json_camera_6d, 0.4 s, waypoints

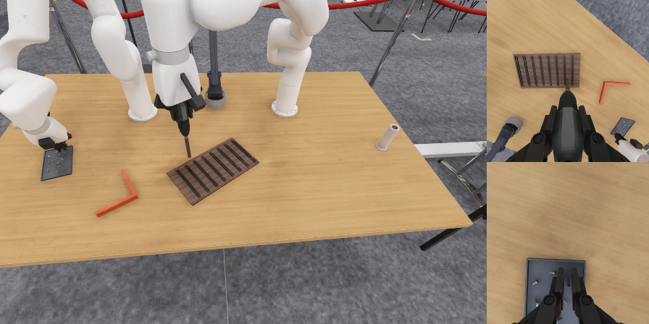R -685 -63 931, -19 37 91, 91 -28 30, 11. L -163 -134 659, -5 64 77, -77 46 -44, 30. Camera 1514, 6 -64 -77
{"right": {"position": [-0.685, -0.063, 0.931], "rotation": [-0.372, -0.882, 0.288, 0.909, -0.285, 0.303], "gripper": 0.011}, "left": {"position": [-0.163, -0.134, 0.659], "rotation": [0.633, 0.614, -0.472, -0.772, 0.462, -0.436], "gripper": 0.030}}

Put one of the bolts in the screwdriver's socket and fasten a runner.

{"right": {"position": [-0.685, -0.063, 0.931], "rotation": [-0.372, -0.882, 0.289, 0.910, -0.285, 0.302], "gripper": 0.010}, "left": {"position": [-0.175, -0.125, 0.662], "rotation": [0.647, 0.606, -0.463, -0.760, 0.466, -0.453], "gripper": 0.000}}
